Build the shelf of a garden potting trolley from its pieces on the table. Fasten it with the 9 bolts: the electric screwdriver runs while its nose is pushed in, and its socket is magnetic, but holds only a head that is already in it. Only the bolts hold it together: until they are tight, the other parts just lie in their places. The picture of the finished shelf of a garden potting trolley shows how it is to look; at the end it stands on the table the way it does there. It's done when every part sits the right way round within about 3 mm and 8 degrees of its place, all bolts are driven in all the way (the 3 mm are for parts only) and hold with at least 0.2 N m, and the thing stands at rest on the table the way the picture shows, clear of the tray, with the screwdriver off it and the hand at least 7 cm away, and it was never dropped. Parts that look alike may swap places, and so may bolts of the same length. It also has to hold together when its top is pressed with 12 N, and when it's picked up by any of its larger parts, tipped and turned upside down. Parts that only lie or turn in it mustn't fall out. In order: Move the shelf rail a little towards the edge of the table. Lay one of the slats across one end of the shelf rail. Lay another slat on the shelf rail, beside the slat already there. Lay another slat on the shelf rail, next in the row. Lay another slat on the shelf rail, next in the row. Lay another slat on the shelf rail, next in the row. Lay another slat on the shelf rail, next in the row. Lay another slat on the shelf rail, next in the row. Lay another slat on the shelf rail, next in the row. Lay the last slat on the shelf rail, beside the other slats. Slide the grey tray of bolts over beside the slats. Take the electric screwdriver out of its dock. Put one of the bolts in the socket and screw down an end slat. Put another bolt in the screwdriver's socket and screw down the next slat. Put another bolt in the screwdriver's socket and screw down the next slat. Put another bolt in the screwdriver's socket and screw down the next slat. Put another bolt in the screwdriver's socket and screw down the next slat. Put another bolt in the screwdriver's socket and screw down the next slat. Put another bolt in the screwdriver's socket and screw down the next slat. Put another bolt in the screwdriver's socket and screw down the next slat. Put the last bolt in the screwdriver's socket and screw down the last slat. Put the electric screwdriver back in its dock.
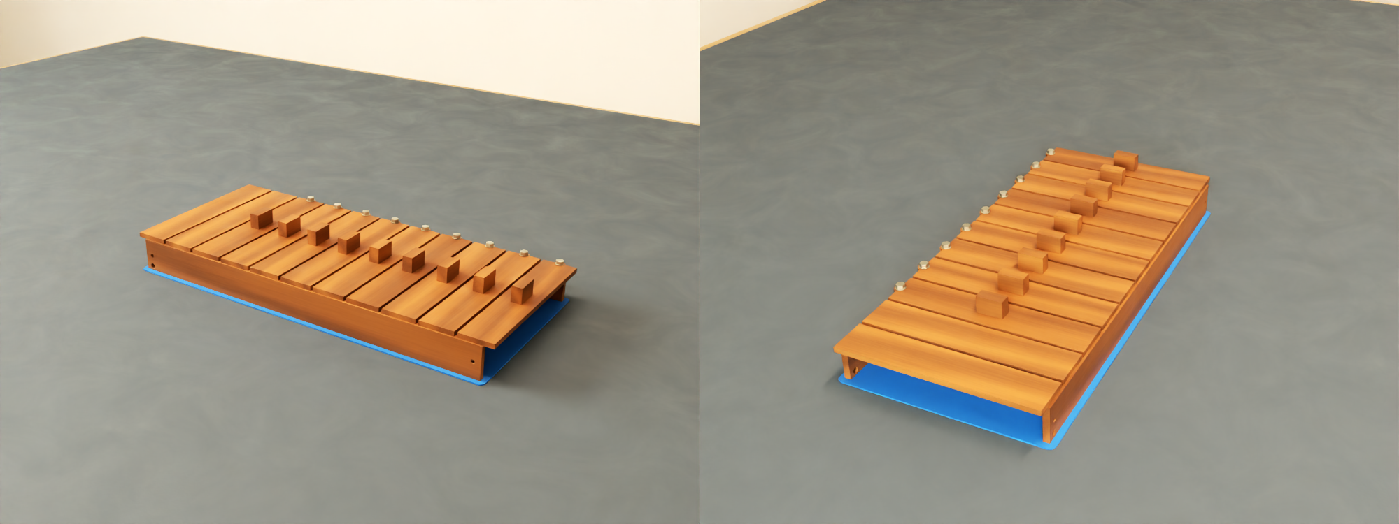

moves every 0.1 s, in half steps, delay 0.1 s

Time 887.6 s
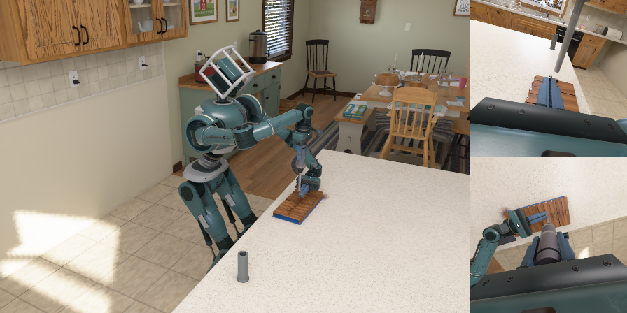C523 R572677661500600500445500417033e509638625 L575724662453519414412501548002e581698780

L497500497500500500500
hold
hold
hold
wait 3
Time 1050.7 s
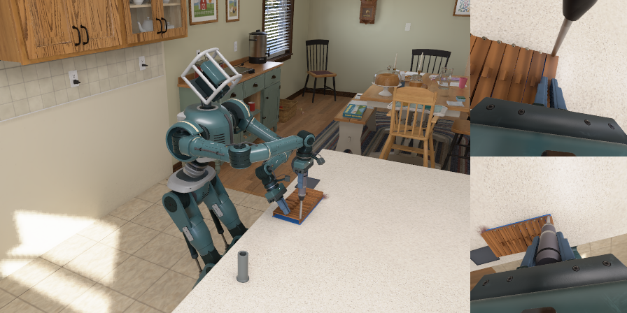C523 R571700638500600500445500417032e504650605 L558738645549581468446500416007e564691730

R502462498 L500514502
R500456500 L500512502502500502514
R500470500 L500508502502500502511
R502482500 L502500500
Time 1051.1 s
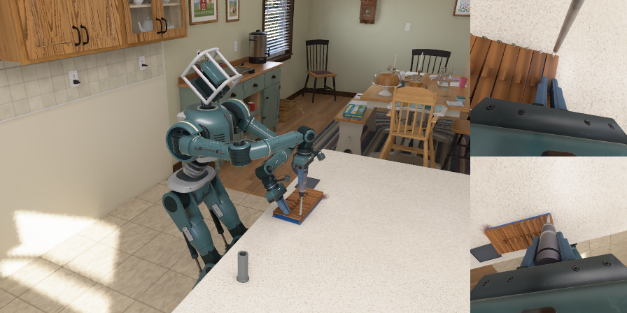C523 R571694637500600500445500417032e504647605 L558739646549581468446500416011e564691730

L500498498
R500496500
hold
L500496500
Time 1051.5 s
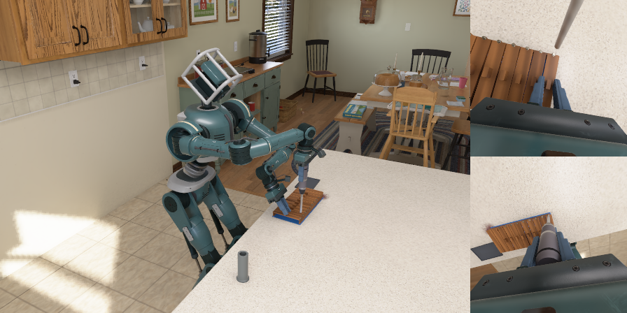C523 R571692637500600500445500416032e504646605 L558738646549582469446500416018e564691730

L500486500
L500474500
L500462500
L500460500
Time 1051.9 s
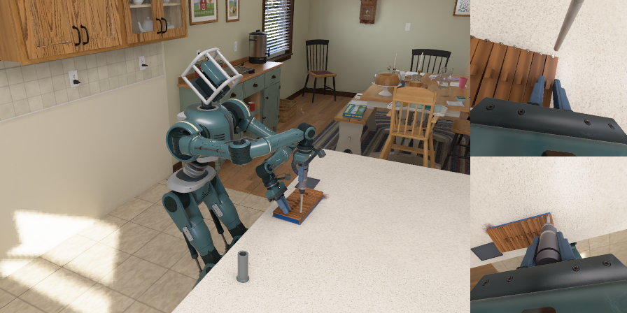C523 R571692637500600500445500416032e504646605 L558736646549582469446500416018e565690730

L500468500
L500480500
hold
hold
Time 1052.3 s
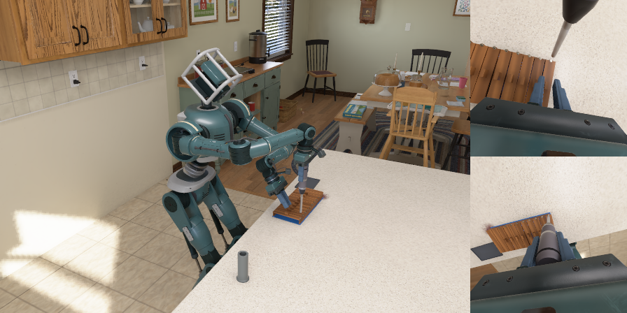C523 R571692637500600500445500417032e504646605 L558729646549581469446500416018e566687729

hold
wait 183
R500496500 L500498500
R498488500 L500496500
R495480495 L500490500
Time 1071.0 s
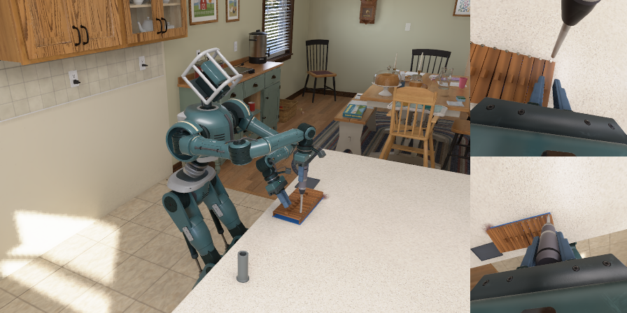C523 R571692637500600500445500417032e504646605 L558729645549582469446500416018e566687729

R476476474 L500482502
R457478450 L500474502
R443480434 L500466500
R438484429 L500460498
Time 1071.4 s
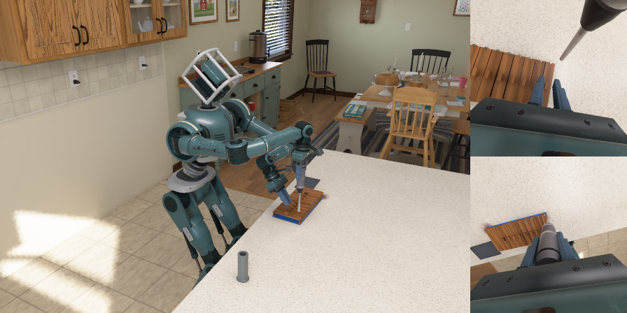C523 R567688632500600500445500417032e500645600 L558725646549581469446500416018e567686729

R438486427 L500456498
R435488426 L500458498
R435486424500502502500 L500462498
R435484424 L500470500
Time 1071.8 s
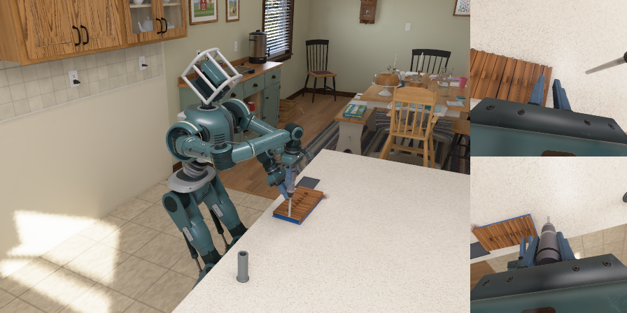C523 R554685617500600500445500417032e486645588 L558717645549581469446500416018e568682728

R435484424 L500478500
R435484424 L500488500
R434484422 L498494500
R434484422
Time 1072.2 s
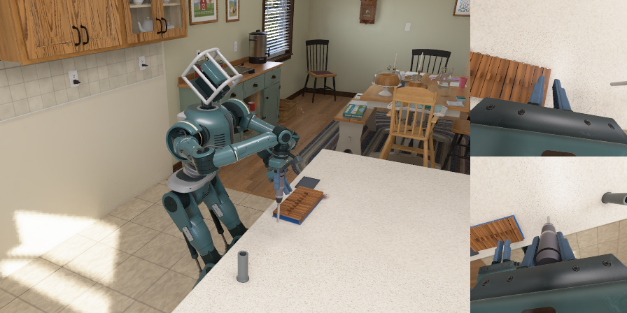C523 R540683600500600500444500417032e471645580 L558712645549581469446500416018e568679727

R435486426 L500500500
R438486427
R439486427
R439484425498502500500 L500500500
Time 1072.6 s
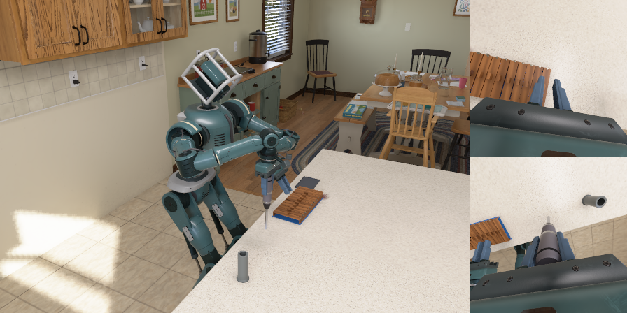C523 R527680584500600500444500417032e456646576 L558712645549581469446500416018e568679727

R439484427
R440484429
R438486429
R436486428
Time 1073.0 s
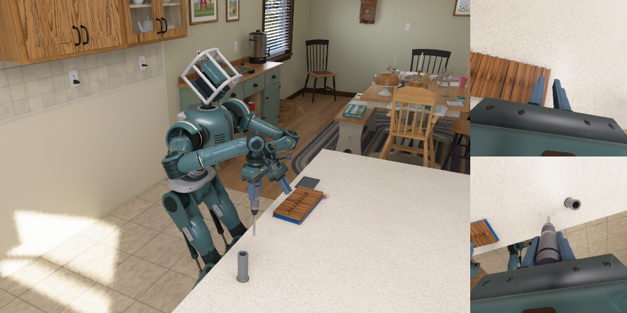C523 R515677569500600500444500417032e445647575 L558712645549582469446500416018e568679727

R436486430
R442488437
R457490454
R473492471
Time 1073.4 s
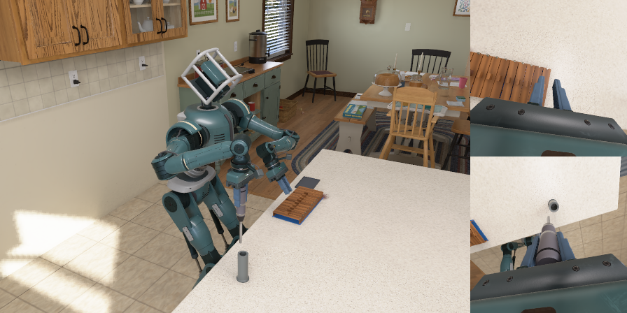C523 R502675554500600500444500417032e436647575 L558712645549581469446500416018e568679727

R489494486
hold
hold
R500498502
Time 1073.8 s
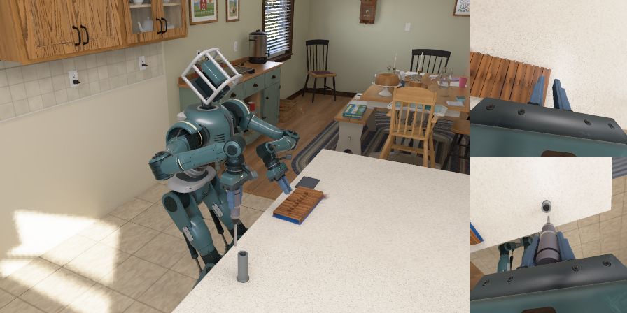C523 R498674550500600500444499417032e434647576 L558712645549581469446500416018e568679727

hold
hold
hold
hold
hold
hold
R500498500
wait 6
R505498497
R511500494
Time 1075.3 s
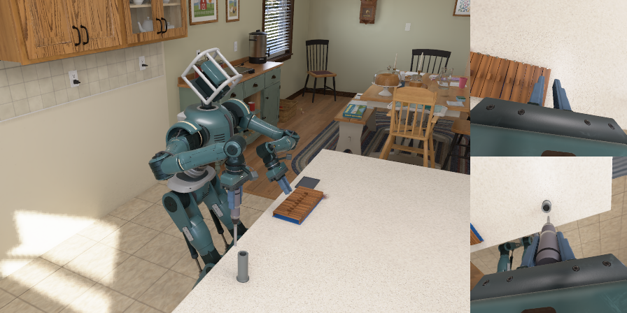C523 R498674550499600500444499417032e434647576 L558712645549581469446500416018e568679727

R522504487
R531510481500502500500
R527526484
R516544488
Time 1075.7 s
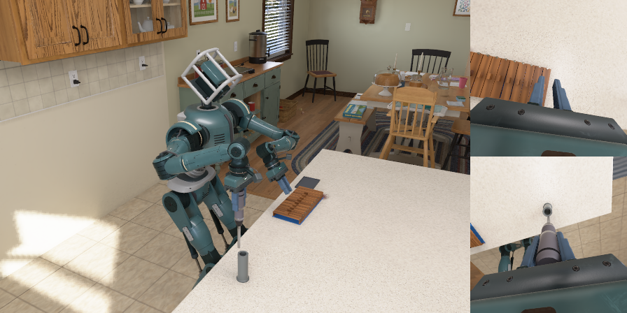C523 R503675547499600500443500418032e439647575 L558712645549581469446500416018e568679727

R505554495
R502556498
R500558500
R500556500
